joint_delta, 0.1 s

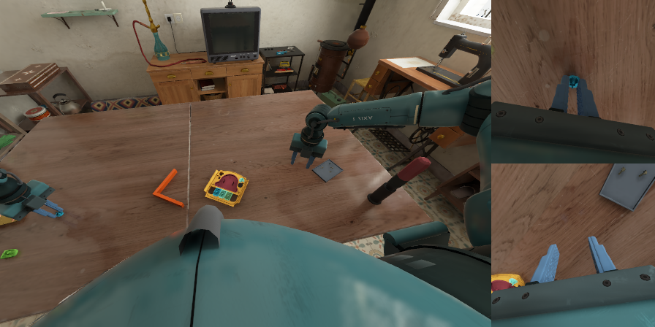R joints 94 53 -121 95 -90 62 74, 460 -304 88, 0 0 -100, -53 -85 0, 48. L joints 58 54 -73 32 -92 70 39, 466 604 23, 0 0 -100, 89 -45 0, 14. Torso joints 419. Base. Camera 104 -15 581, 62 -12 -77, -20 -98 0

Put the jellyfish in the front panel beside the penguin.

L500500500500500500500495 B500500500
